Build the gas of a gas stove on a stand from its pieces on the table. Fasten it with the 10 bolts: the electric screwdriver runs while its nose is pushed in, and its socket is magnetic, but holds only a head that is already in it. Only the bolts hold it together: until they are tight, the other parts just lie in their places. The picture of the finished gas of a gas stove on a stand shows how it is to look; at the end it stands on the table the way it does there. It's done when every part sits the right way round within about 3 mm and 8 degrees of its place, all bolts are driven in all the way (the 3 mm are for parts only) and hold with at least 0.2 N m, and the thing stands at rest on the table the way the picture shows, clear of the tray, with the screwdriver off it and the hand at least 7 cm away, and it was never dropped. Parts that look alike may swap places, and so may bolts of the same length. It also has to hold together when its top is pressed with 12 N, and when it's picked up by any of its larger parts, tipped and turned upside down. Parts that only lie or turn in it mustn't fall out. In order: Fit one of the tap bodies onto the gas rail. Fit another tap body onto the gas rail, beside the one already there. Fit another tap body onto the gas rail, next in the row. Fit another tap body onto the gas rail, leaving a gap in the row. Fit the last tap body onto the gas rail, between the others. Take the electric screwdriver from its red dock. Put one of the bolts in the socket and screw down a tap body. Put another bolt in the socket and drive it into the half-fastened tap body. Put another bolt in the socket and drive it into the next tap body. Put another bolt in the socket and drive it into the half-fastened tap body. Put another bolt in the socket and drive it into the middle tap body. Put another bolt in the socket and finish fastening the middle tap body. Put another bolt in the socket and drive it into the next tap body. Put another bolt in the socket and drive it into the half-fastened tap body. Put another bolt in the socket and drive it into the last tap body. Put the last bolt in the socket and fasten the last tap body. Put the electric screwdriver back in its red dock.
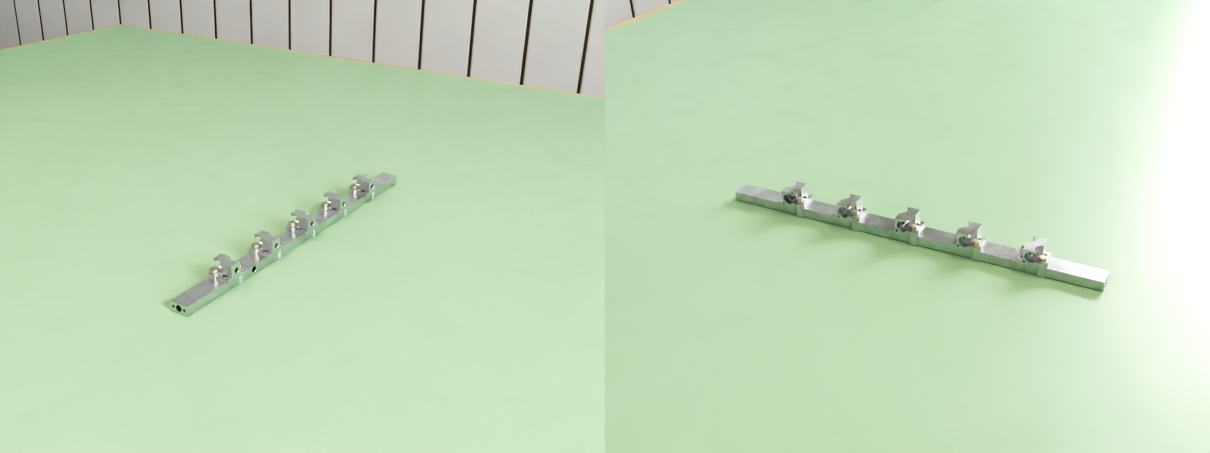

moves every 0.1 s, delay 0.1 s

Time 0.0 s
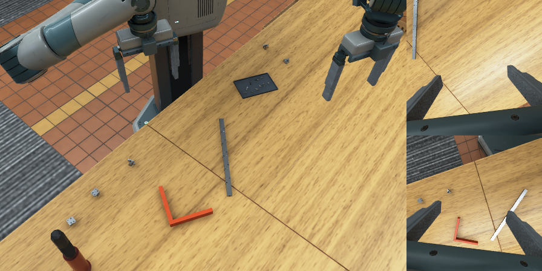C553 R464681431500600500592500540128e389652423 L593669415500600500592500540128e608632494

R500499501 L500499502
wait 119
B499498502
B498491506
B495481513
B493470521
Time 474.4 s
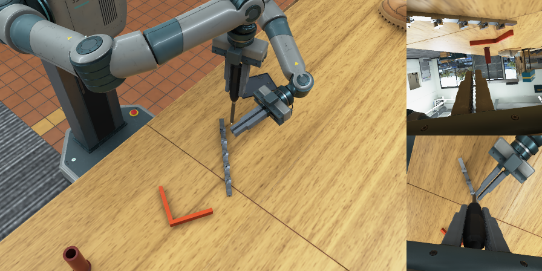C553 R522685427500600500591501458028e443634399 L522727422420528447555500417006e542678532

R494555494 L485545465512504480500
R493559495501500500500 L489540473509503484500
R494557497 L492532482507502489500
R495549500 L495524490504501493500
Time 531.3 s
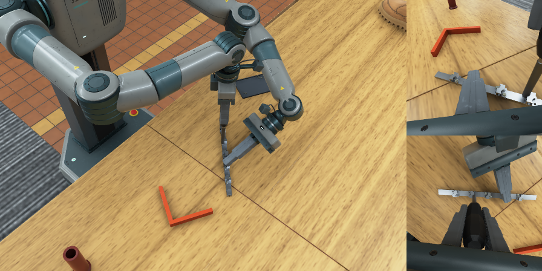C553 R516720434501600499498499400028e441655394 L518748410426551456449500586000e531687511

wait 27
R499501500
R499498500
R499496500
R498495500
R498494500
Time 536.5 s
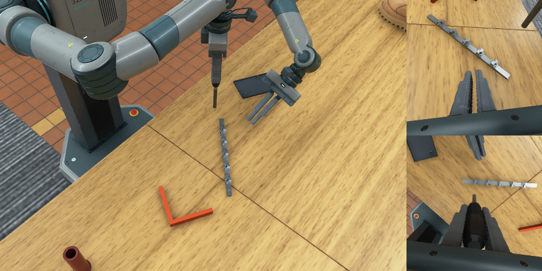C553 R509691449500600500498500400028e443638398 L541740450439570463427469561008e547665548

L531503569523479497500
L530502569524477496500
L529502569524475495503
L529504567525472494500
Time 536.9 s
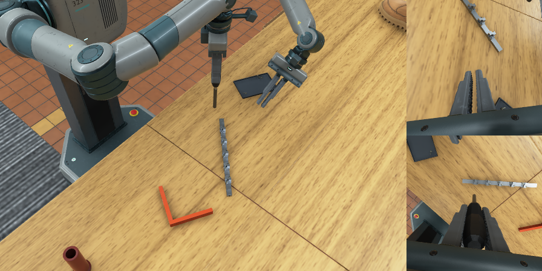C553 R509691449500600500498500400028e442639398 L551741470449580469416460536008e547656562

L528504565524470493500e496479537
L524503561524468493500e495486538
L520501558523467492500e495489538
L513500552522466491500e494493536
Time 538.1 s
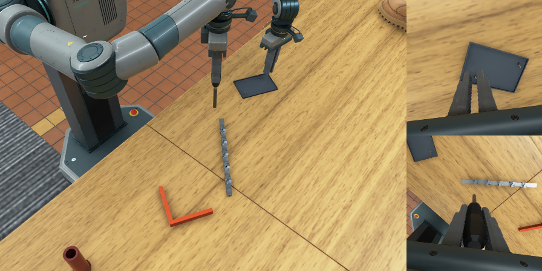C553 R509691449500600500498500400028e443638398 L561744513494600496432492427011e542647592

L494517504503490496500
L496516501
L497512500
L498507500500499500500
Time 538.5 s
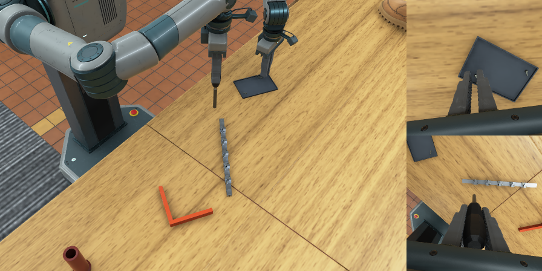C553 R509692449500600500498500400028e443638398 L559749515500600500443500418011e542648591

L498502500
hold
hold
hold
hold
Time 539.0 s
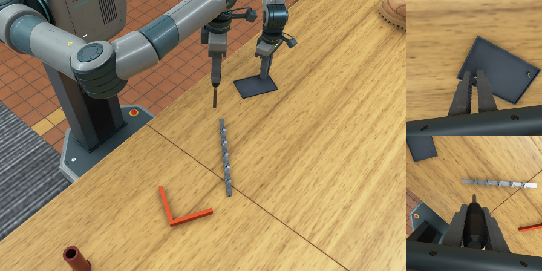C553 R509691449500600500498500400028e443638398 L559751515499600500444500417011e543649591

hold
L499499500
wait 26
L499500499
L499502499
L498505499
L498507499
L498507499
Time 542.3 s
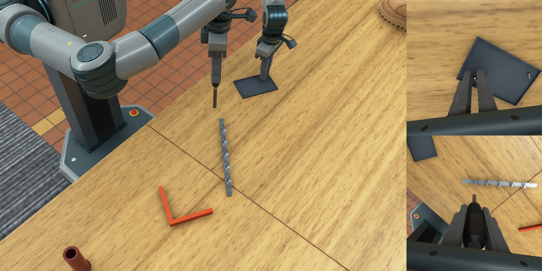C553 R509691449500600500498500400028e443638398 L558752514499600500444500417011e543649591

L499506499
hold
hold
hold
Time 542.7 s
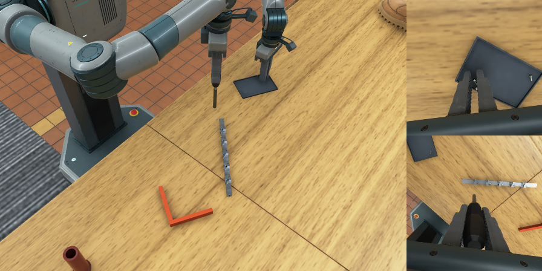C553 R509691449500600500498500400028e443638398 L558754514499600500444500417011e543650590

L499499500500500500496
hold
hold
L498499496
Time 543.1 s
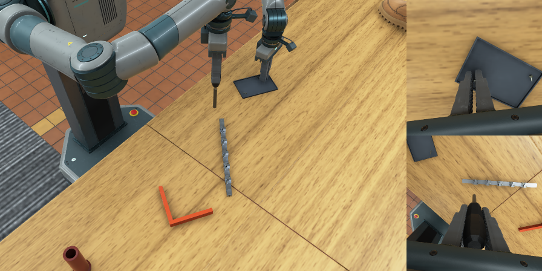C553 R509691449500600500498500400028e443638398 L559754514499600500444500417006e543651590

L498499492
L497499489
L497499487
L496499486
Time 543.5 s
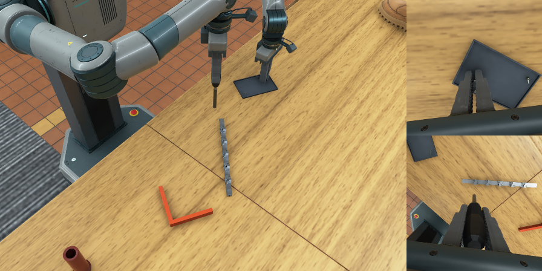C553 R509691449500600500498500400028e443638398 L558754512499600500444500417006e544651588

L497499486
L497499488
L497499491
hold
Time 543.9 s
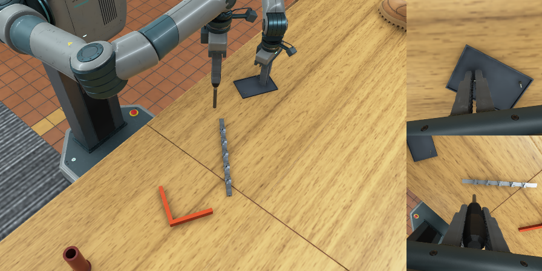C553 R509691449500600500498500400028e443638398 L558754508499600500444500417006e545651584

L498499497500500499504
hold
L499498499
L499496499
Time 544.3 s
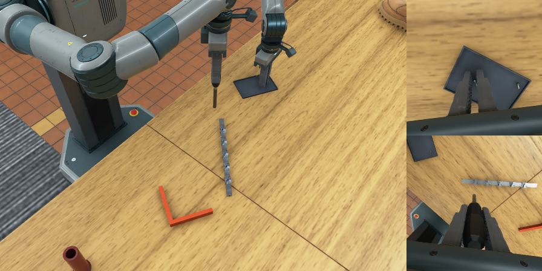C553 R509691449500600500498500400028e443638398 L557755507500600500444500417010e545651583

L498493499
L495490501500496500500
L491488503500492500503
L485489506500485500500e498494506
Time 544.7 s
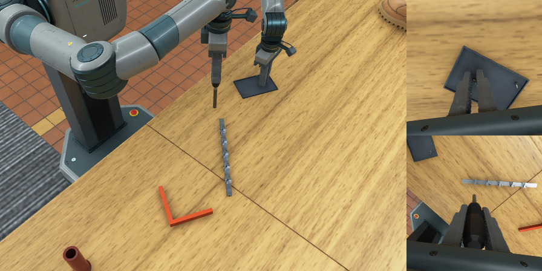C553 R509692449500600500498500400028e443638398 L557753507500600500445500416010e545650583

L481492509500481500496
L481494509500480500500
L483496507500483500500
L488497504
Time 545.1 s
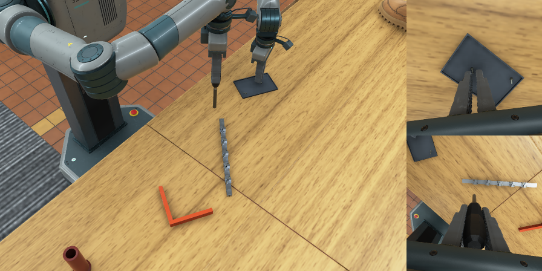C553 R509691449500600500498500400028e443638398 L552751509500600500461500408009e544649586

L493498502501494500500
hold
L498499500
hold
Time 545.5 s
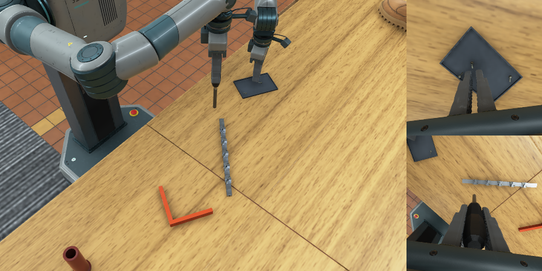C553 R509691449500600500498500400028e443638398 L550750510500600500468500405009e544648587

hold
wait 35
L501500500500503500500
L504502500500505500500
L505506500500507500500
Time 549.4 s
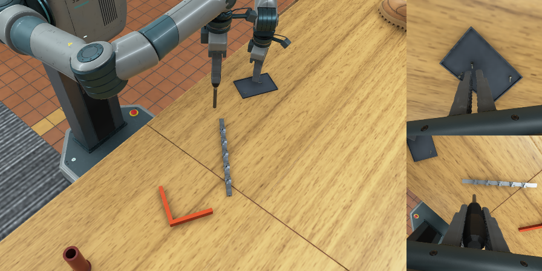C553 R509691449500600500498500400028e443638398 L550751510500600501467500405009e544648587

L505508500500506500500
L503509500500505500500
L502508500
L501506500
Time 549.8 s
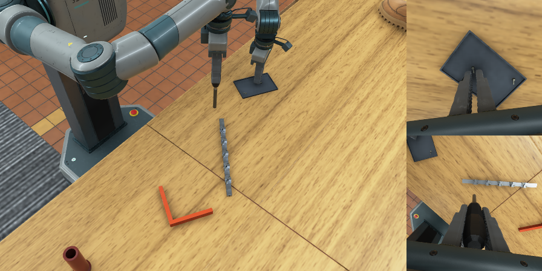C553 R509692449500600500498500400028e443638398 L552753510499600501461500408009e544650586

hold
hold
L499499500500500499491
hold
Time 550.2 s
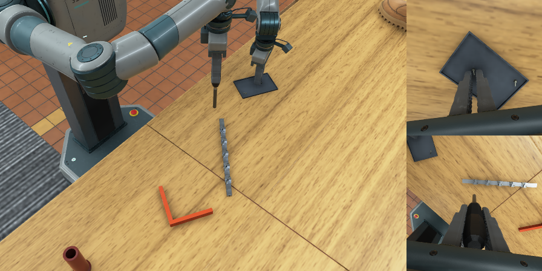C553 R509691449500600500498500400028e443638398 L553755510500600501461500408009e544650586

L499500500500500500500
hold
hold
hold
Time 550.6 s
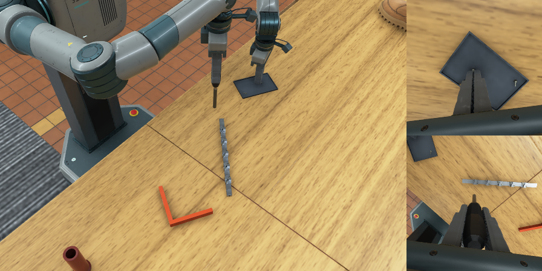C553 R509691449500600500498500400028e443638398 L553755510500600501461500408002e544650586

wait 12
L498499500
L498497500
L498494500
L498488500
R498497501 L497481499499501500500
L495476495497505502500e498490503
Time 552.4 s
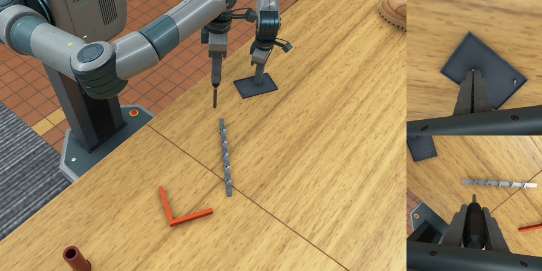C553 R509692449500600500498500400028e443638398 L552754510499600501461500408002e544650586

R498498501 L491475490495510505500
L486478483492517509500
L481484476489524512500
L477488470485529514500
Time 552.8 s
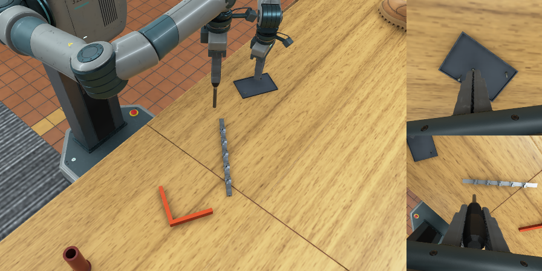C553 R509691449500600500498500400028e443638398 L551747507496600496453495412002e543647588

L474491466481533515500
L473491465477534515500
L474491465475535514500
L474490464472534513500
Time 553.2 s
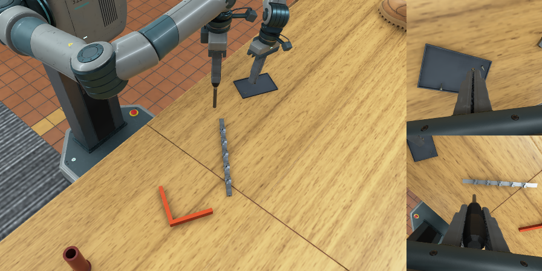C553 R509691449500600500498500400028e443638398 L544744498478596484430473434002e544651588

L473490463471534512500e503526491
L473491462469533510500
L473491462467531509500
L474491463465529507500
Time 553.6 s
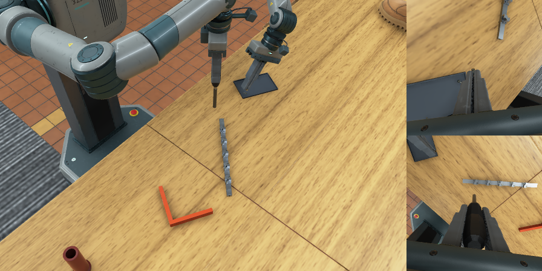C553 R509692449500600500498500400028e443638398 L536742487457585470418449473002e544659586

L475490464464528507500
L475490465462526505500
L475490466461524505500
L474490466459522504500
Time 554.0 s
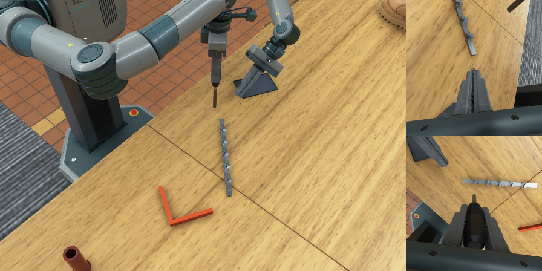C553 R509691449500600500498500400028e443638398 L529739476440568458421442518002e545669582

L474490466458520503500e493544481
L475489467457517502500
L476488467457515501500
L478488468458512501500
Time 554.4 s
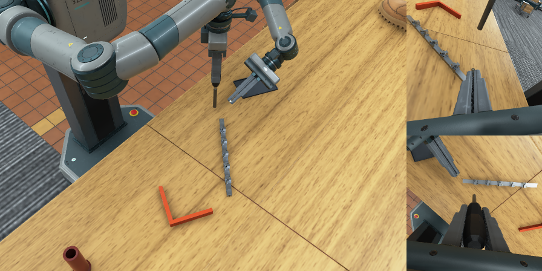C553 R509691449500600500498500400028e443638398 L522736465427546448431456558002e543682578

L479487469459510500500
L480487472465507500500
L481487477472505500500
L484489483481503500500
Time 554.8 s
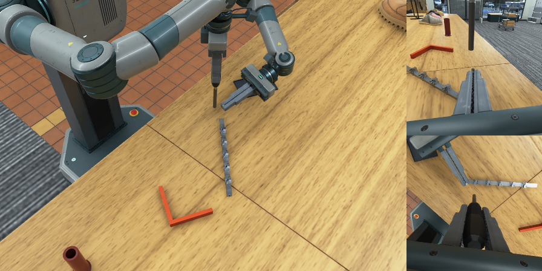C553 R509692449500600500498500400028e443638398 L516733456421522443440486579002e540696571

L487491489
L492494493
L495496497498500500500
hold
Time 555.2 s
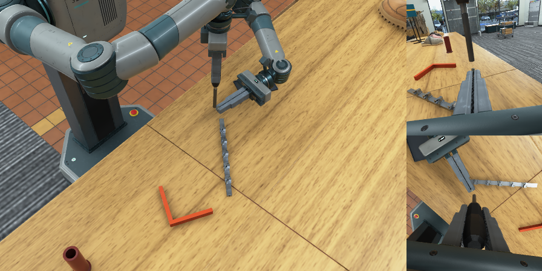C553 R509691449500600500498500400028e443638398 L512730451419513443442499581002e538701568

hold
L498499500
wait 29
L496498497
L493496494
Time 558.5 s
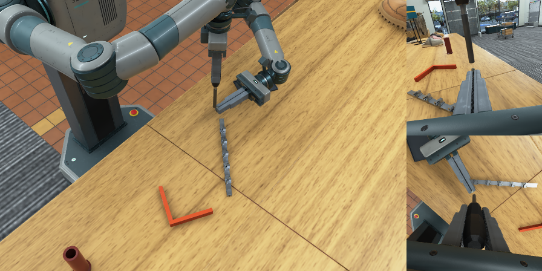C553 R509691449500600500498500400028e443638398 L511730451419512442442499581002e538702568

L491494493
L492493494499500500500
L494494497
L497495499
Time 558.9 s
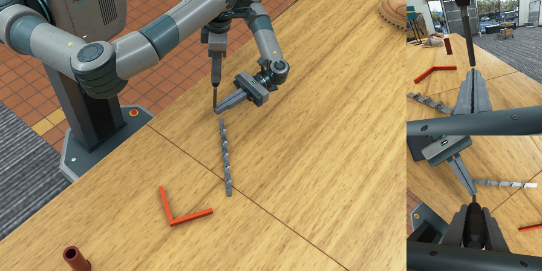C553 R509691449500600500498500400028e443638398 L509729449419512442442499581002e538702567

L498497500
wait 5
R498499499
R497500499
R497501500
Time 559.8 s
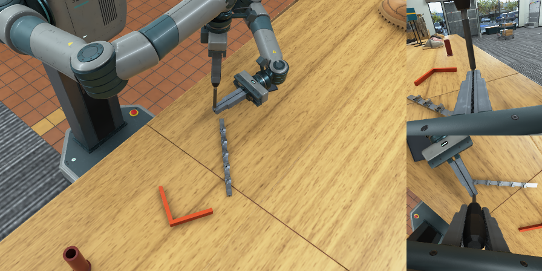C553 R509691449500600500498500400028e443638398 L509728449419512442442500581002e538702567

R498501500
R500501500
hold
R499501501
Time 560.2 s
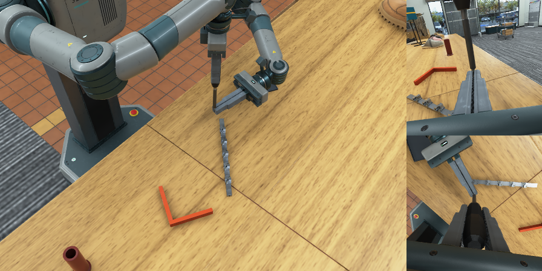C553 R509692449500600500498500400028e443638398 L509729449419512442442500581002e538702567

R499500502
R500500501
R500499500
R500499501
